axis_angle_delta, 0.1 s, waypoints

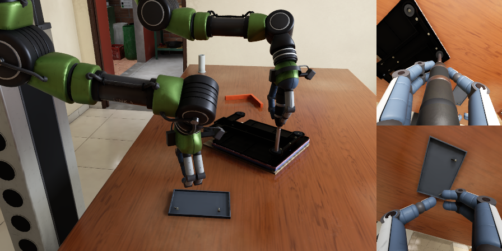R 387 -125 81, 0 0 -100, 50 -87 0, 10, tips 0 -14 129, 12 13 130, -12 13 131. L 604 101 162, -1 0 -100, 34 -94 -1, 19, tips 0 21 145, 12 -17 146, -12 -14 145. Base. Camera 512 -728 511, -18 89 -42, 98 19 -2

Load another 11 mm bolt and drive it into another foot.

right position: 0.1 0.0 0.0; rotation: 0.19 0.98 -0.03 0.1; gripper: 0.9; thumb: 0.0 0.0 0.0; index: 0.0 0.0 0.0; middle: 0.0 0.0 0.0
left position: -0.1 0.0 -0.4; rotation: -0.88 0.24 -0.41 0.4; gripper: 0.4; thumb: 0.0 -3.2 -1.7; index: 0.0 2.7 -1.3; middle: 0.0 2.1 -1.0
base: 0.0 0.0 0.0
